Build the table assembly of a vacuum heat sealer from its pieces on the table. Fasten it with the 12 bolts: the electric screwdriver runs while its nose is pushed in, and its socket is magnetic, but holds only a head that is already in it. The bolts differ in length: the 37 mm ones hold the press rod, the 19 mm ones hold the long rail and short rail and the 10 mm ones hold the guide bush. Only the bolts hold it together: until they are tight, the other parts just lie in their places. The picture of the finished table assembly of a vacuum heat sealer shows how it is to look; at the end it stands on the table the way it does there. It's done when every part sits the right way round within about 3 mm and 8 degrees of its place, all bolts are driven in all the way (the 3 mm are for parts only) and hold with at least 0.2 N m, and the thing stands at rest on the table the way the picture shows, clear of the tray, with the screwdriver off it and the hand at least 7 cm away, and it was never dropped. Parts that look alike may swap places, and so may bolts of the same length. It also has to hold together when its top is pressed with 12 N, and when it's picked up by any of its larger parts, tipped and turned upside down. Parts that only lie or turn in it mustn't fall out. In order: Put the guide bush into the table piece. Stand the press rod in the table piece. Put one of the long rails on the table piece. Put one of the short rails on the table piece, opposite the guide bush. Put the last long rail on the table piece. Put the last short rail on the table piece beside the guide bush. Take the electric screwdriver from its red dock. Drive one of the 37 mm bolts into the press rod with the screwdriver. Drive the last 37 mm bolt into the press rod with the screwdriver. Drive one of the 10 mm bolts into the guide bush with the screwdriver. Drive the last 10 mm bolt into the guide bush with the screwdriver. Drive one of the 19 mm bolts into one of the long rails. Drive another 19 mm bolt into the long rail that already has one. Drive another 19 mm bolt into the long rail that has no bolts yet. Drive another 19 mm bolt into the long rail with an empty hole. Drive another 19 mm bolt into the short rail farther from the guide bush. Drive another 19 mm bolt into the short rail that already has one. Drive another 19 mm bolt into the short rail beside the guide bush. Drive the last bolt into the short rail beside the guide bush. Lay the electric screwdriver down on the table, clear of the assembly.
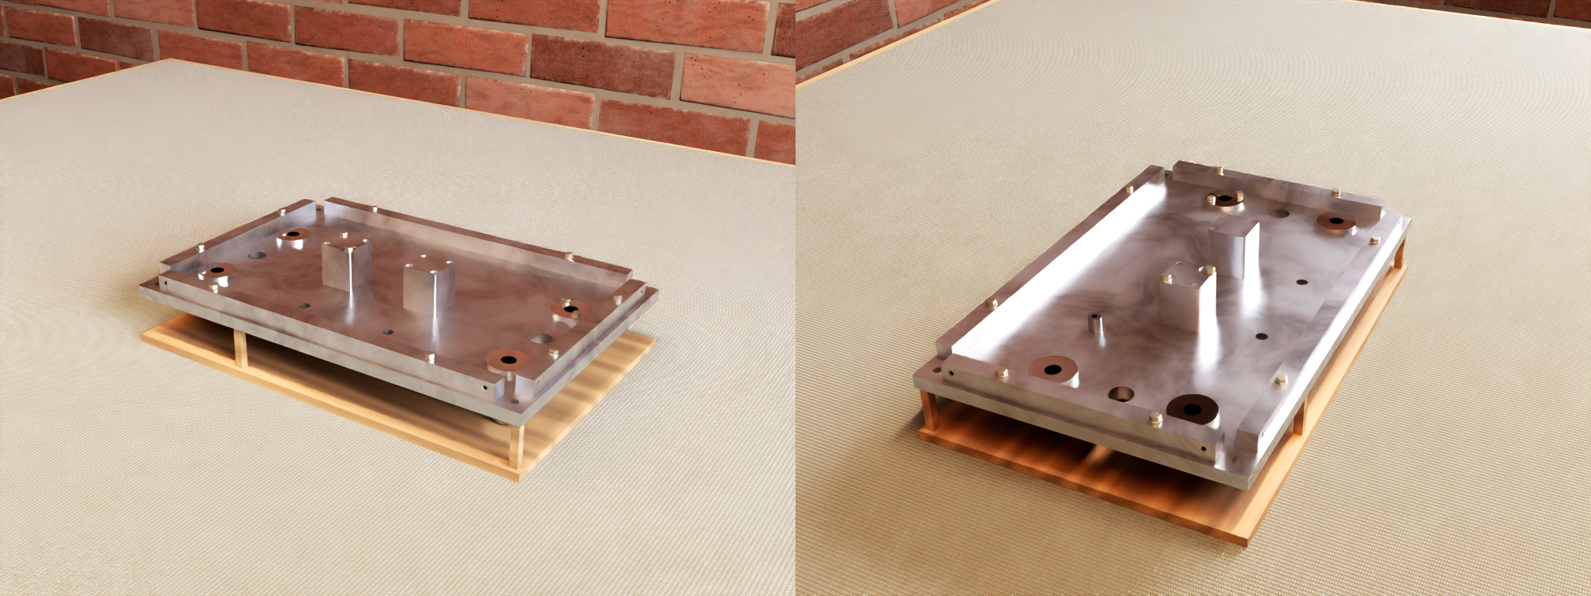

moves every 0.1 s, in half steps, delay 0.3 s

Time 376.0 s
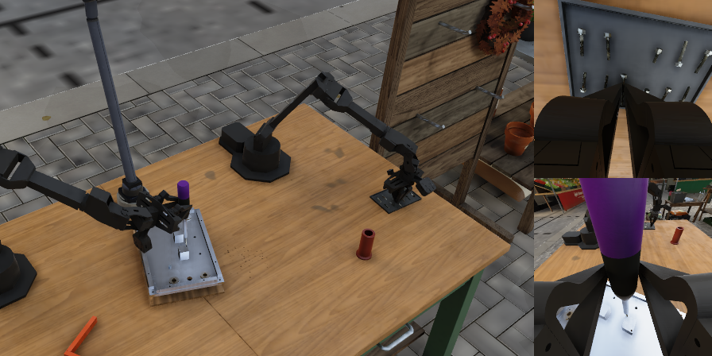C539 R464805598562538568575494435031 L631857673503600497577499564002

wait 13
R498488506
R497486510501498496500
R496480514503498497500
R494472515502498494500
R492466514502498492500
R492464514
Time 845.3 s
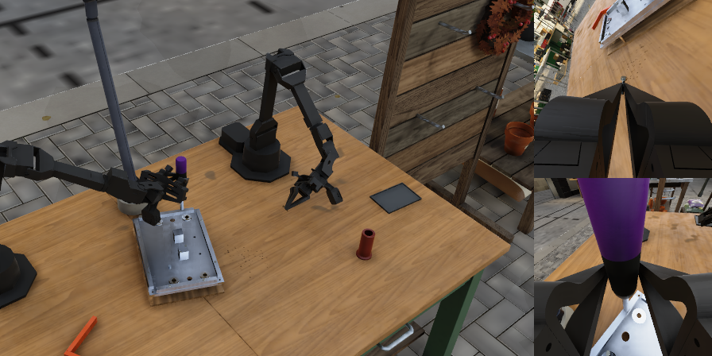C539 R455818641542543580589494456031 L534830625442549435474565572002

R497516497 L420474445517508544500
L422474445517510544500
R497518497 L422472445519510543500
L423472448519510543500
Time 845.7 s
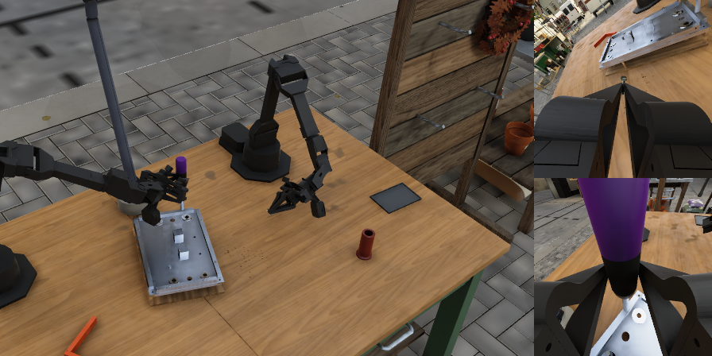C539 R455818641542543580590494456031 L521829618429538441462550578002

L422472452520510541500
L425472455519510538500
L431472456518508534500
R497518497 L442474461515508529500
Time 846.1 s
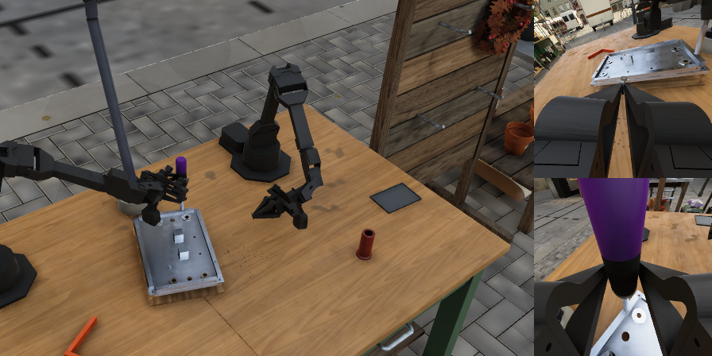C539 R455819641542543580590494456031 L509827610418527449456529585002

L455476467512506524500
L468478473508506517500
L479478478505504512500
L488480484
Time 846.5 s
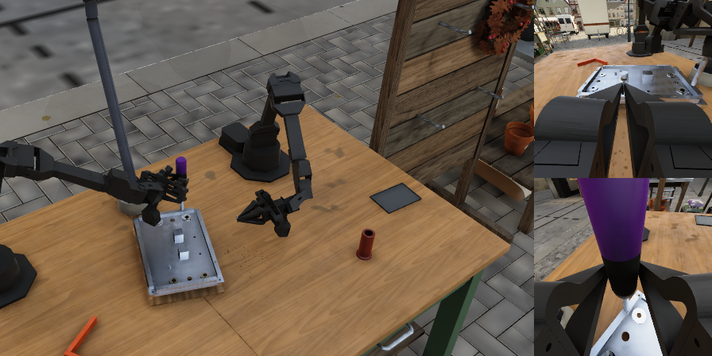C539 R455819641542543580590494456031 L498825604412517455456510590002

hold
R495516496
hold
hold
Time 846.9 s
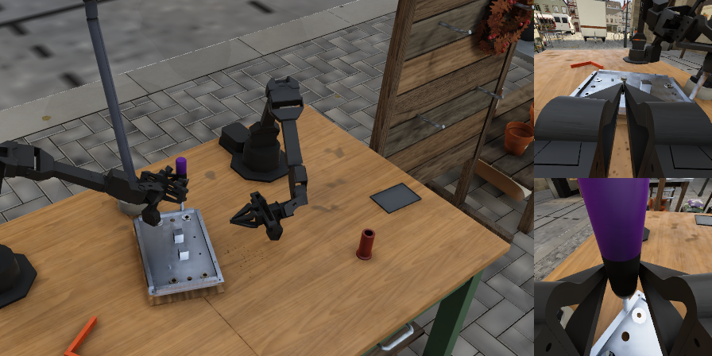C539 R455819641542543580590494456031 L494824601410513459458501591002

hold
hold
hold
hold
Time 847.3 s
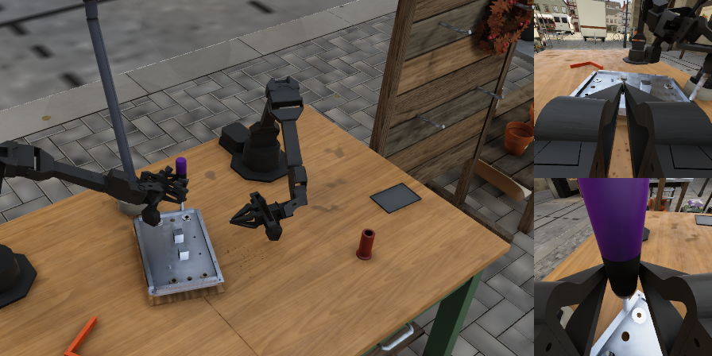C539 R455819641542543580590494456031 L494824601410513459458501591002

hold
hold
hold
hold
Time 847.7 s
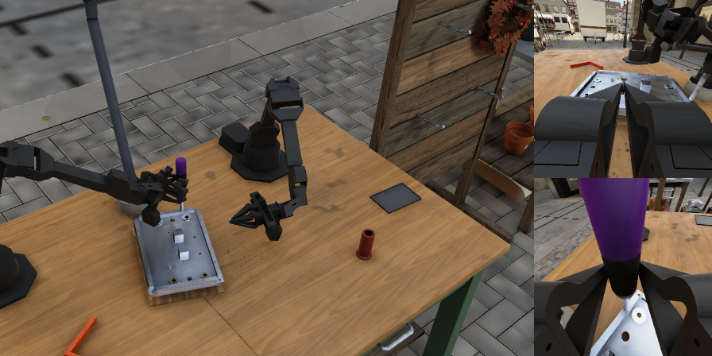C539 R455819641542543580590494456031 L494824601410512459458501591002

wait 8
R497512497
R501490498501500498500
R506466500502500492500
R508448500505500491500
R510436501505502489500
R510432501
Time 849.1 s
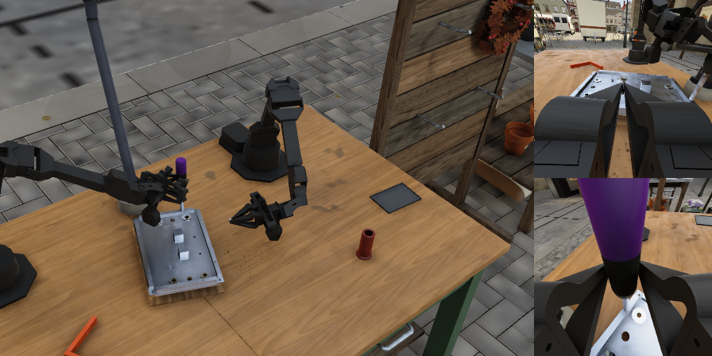C539 R455819641542543580590494456031 L494824601410512459458501591002

R510426501
R511412499
R511400499
R509390496506502485500
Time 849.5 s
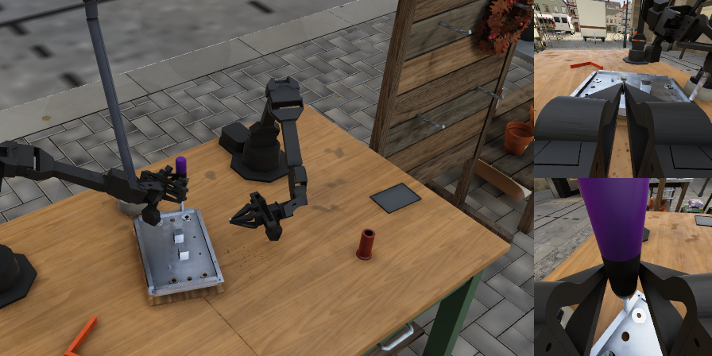C539 R455819641542543580590494456031 L494824601410512459458501591002

R507392496
R507404496
hold
hold
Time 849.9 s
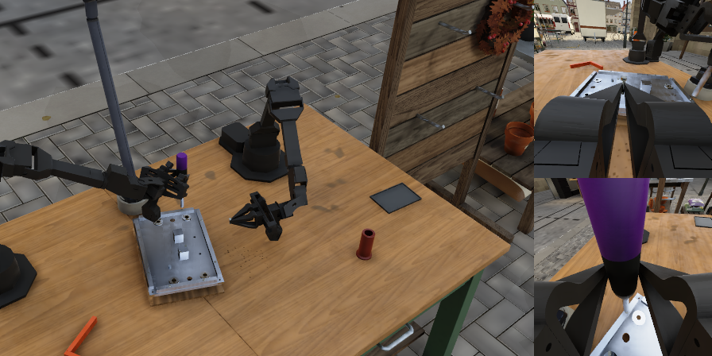C539 R456814641542544579589494455031 L494824601410512459458501591002

hold
hold
hold
hold
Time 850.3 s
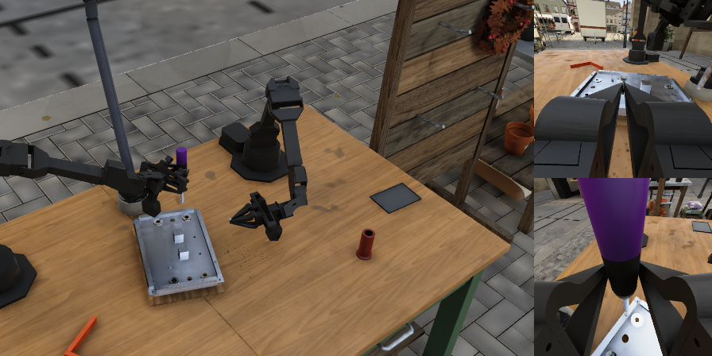C539 R456810641543543579589493455031 L494824601410512459458501591002

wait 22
R513430491507504489500 L498484493496506501500
R529414479507508489500 L498484493497512497500
R549404464505512489500 L497484495497522495500
R571404447503514488500 L497484495498530493500
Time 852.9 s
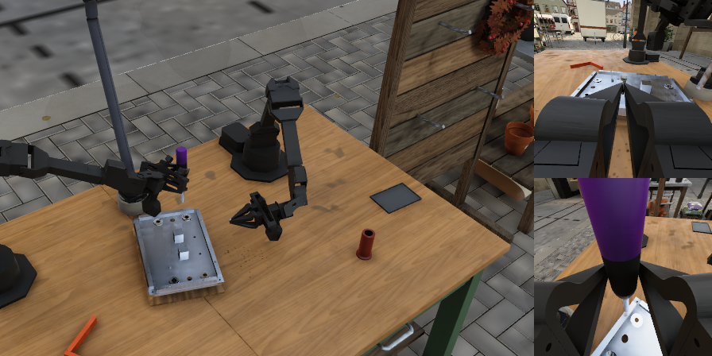C539 R456810641543543579589493455031 L494824601410512459458501591002

R586412434503516490500 L495484496497534495500
R597428427502518494500 L495484496497538497500
R601434420502520494500 L494486498496540499500
R602426414502520494500 L492486500496540501500
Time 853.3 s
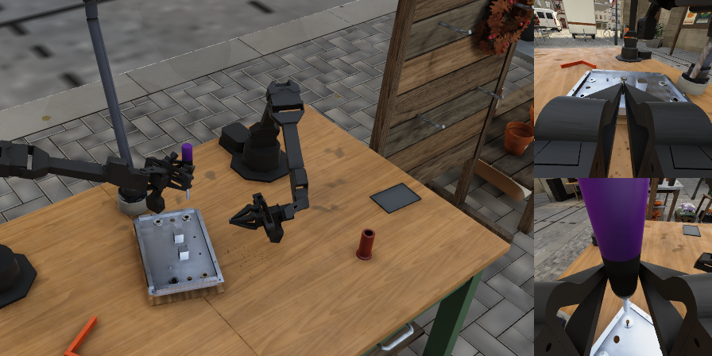C539 R463802636547542577587493451031 L494824601406515469469501595002

R600416415502518492500 L492484500495538503500
R599412419503518490500 L492484498496534505500
R590416427501516490500 L492484498496530505500
R579426439501514490500 L494484498496524505500
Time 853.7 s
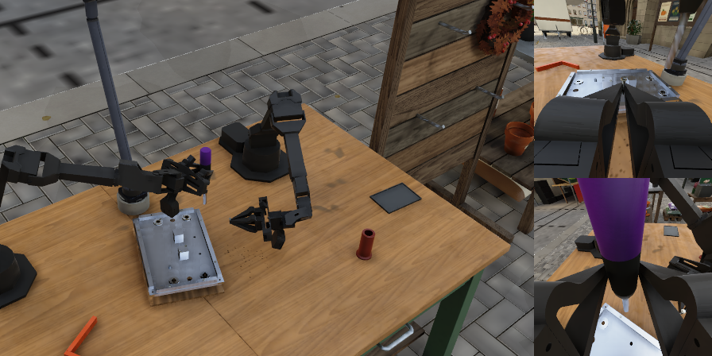C539 R477797625554544572581494442031 L494824601402515488488501599002

R561440452501510490500 L494484498495518505500
R545452463503508490500
R530460475
R519460484 L497484497496504501500
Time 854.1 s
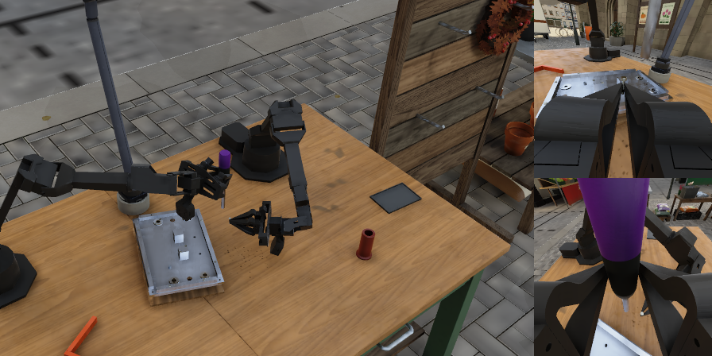C539 R491791614560544567576494436031 L493824602401512503503501600002

R509460490
hold
hold
hold
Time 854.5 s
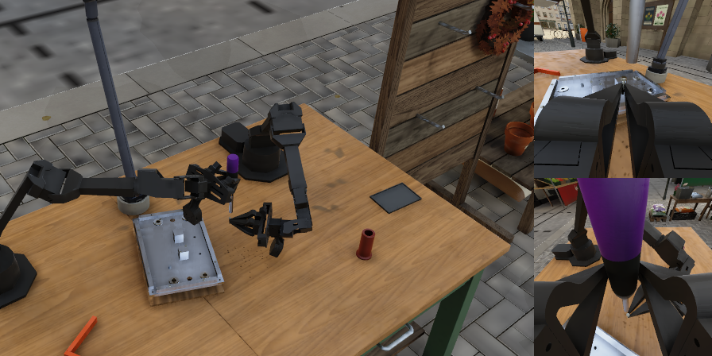C539 R496791610562543566575493434031 L493824602401511506506501600002

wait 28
L497482497496500501500
L502470499495490503500
L508458500493482504500
L512450503
L514444502491488502500
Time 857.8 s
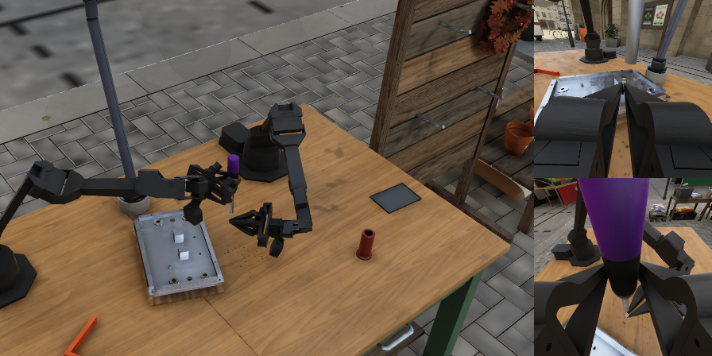C539 R496791610562543566575493434031 L493824602401511506507501600002

L512450503
L505456504
L501460502
L502460501
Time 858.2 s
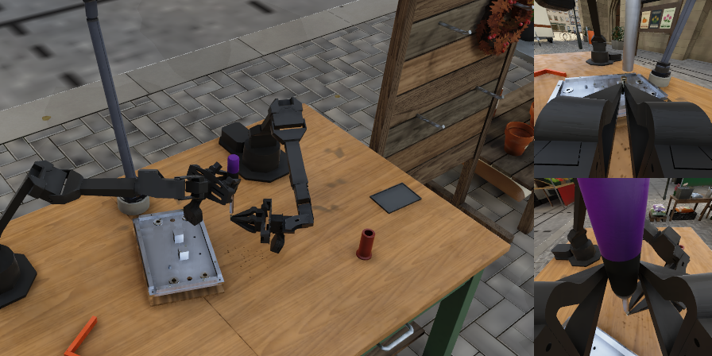C539 R496791610562543566575493434031 L494821602400510500500501600002

L502458499
L502456499491498502500
L504458501
L503458503489498501500
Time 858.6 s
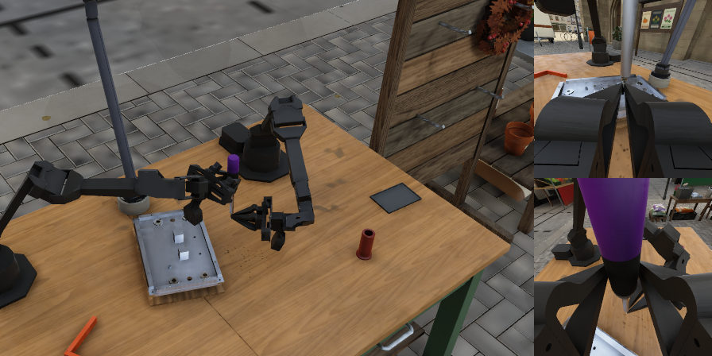C539 R496791610562543566575493434031 L494820602400510499499501600002

L503460505
R501458498
L503464503
L502464501
L501458498487500501500
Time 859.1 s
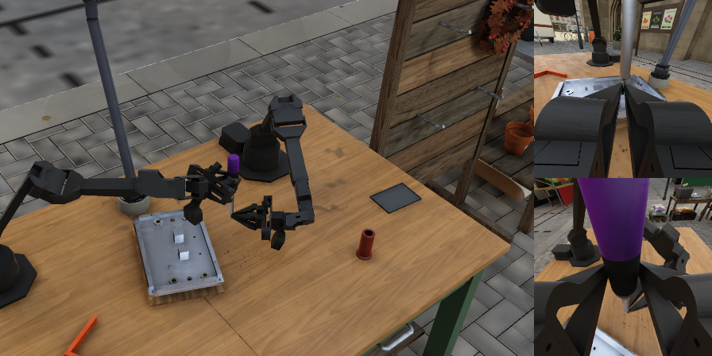C539 R497791610562543566575493434031 L494819603400509499499501600002

L500452494
L498452493
hold
R501462498500500492500 L497454495
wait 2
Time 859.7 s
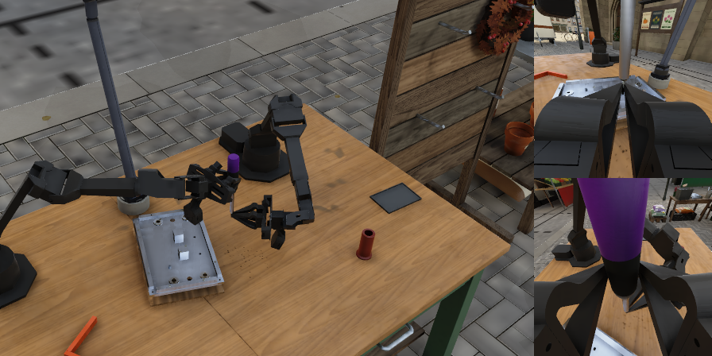C539 R497791610562543566575493434031 L494819603400509499499501600002

hold
hold
hold
hold
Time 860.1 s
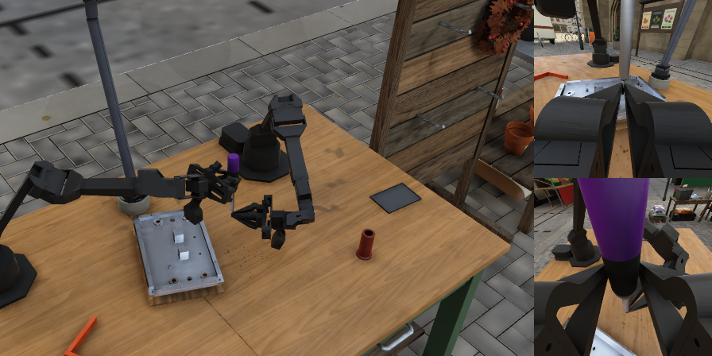C539 R497790610562543566575493434031 L494818603400509499499502600002

hold
hold
hold
hold
hold
hold
hold
L497458497489500501500
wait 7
L499458498489496501500
L502460499490490499500
L505460497492486500500
L505460497490484499500
L501466498491488502500
L497474497493498502500
L494478498495508503500
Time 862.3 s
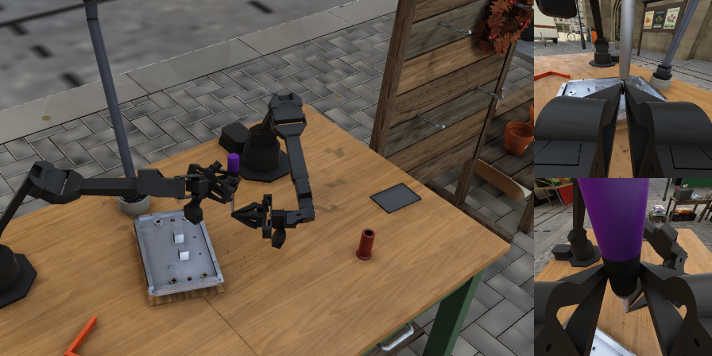C539 R497790610562543566575493434031 L494818603401510495495501600002

L492480498495516503500
L492480498495520503500
L492480498496520501500
L492480498494520500500
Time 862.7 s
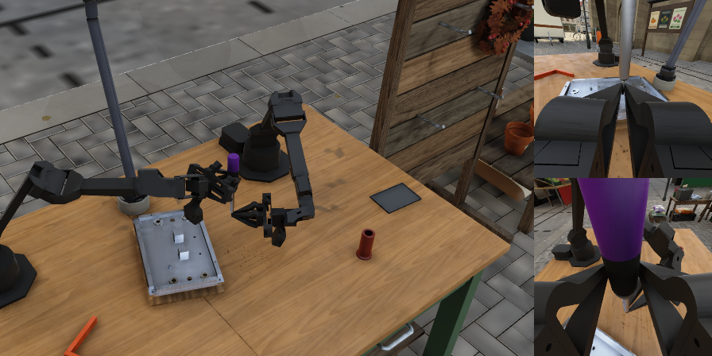C539 R497790610562543566575492434031 L494818603401510493493501600002

L492482498496520499500
L494484498496518501500
hold
hold
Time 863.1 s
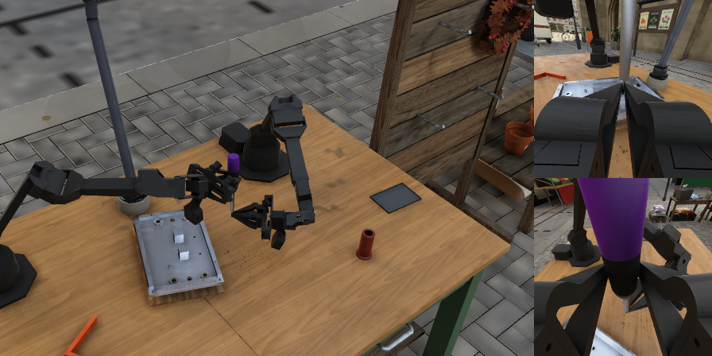C539 R497790610562543566575492434031 L494818603400509502502501600002

hold
hold
hold
hold
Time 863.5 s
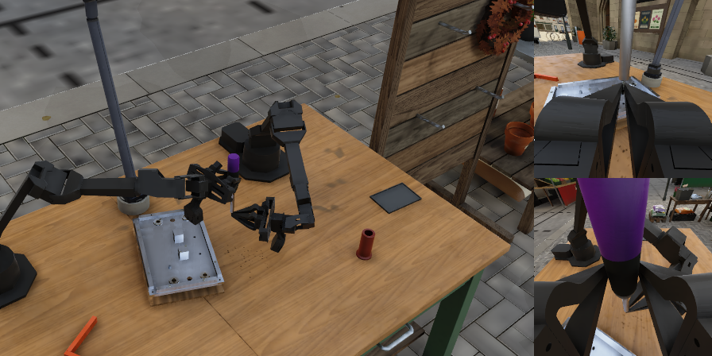C539 R497790610562543566575492434031 L494818603401509509509501600002

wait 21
L495482496496502501515
L495482496496502501510
hold
hold
hold
